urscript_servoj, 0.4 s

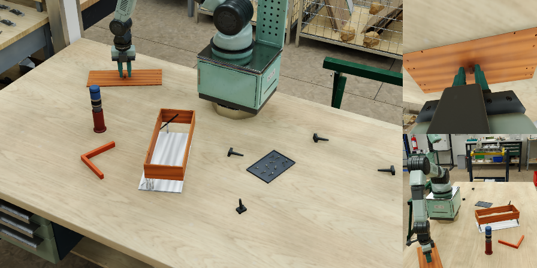R joints 87 58 3 103 -6 19 -111, 40 -499 25, 0 0 -100, 51 -86 0, 24. Camera 1664 733 1239, -70 -38 -61, -47 88 0
servoj([1.5225, 1.0100, 0.0454, 1.8025, -0.1101, 0.3383, -1.9290])
rq_move(189)

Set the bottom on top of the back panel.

servoj([1.5230, 1.0135, 0.0453, 1.7997, -0.1108, 0.3371, -1.9290])
rq_move(255)
